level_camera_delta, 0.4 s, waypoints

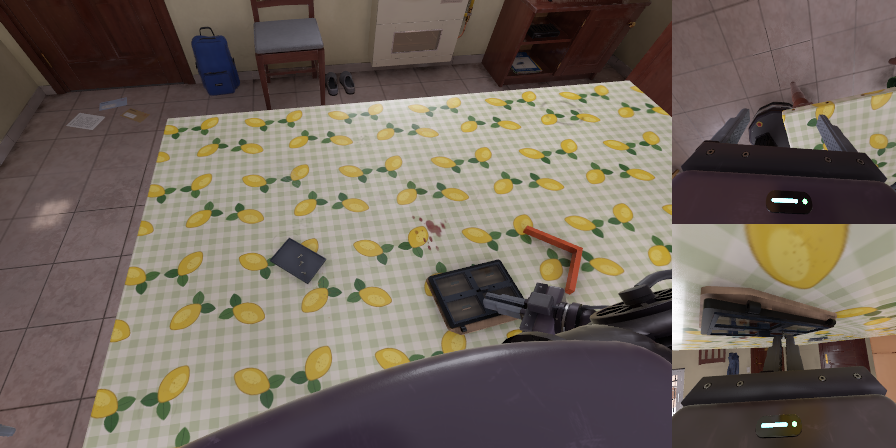R 329 653 257, -68 55 49, -58 0 -81, 6. L -502 566 -31, 0 100 1, 18 -1 98, 98. Base. Head -20 55. Camera 698, 0 82 57, 100 0 0

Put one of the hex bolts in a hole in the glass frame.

R501505499499500501499 L500500500 B500501500 E504500
